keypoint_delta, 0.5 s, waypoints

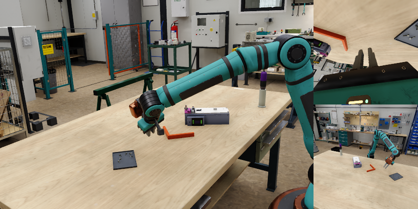R -52 519 1242, -8 79 61, -78 34 -53, 15. Base. Camera 1361, -1 30 95, 100 5 0

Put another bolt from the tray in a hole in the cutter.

R416542395451478518435459519 B500500500
